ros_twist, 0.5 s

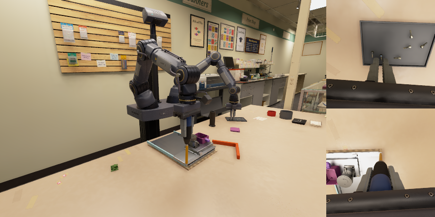R 610 -294 928, -1 0 -100, 10 -100 0, 32. L 422 435 785, 2 -3 -100, 79 61 0, 8. Base. Camera 990 -696 1163, -78 58 -24, 61 79 -4

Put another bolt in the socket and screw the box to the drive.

right_twist: {linear: {x: 0.000, y: 0.000, z: 0.000}, angular: {x: 0.00, y: 0.00, z: 0.00}}
right_gripper: {position: 0.022}
left_twist: {linear: {x: 0.000, y: 0.001, z: 0.000}, angular: {x: 0.00, y: 0.00, z: 0.04}}
left_gripper: {position: 0.009}
cmd_vel: {linear: {x: 0.000, y: 0.000}, angular: {z: 0.000}}
